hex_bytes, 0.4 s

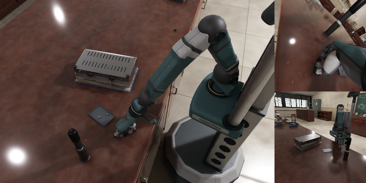R -64 943 507, 0 100 0, -91 0 -41, 14, tips 18 26 107, 17 68 108, 6 43 74. Base. Camera 944, -1 78 63, 100 1 0

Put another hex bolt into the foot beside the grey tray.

7EC7F86F0800800800D93800800800800800800800800800800800800
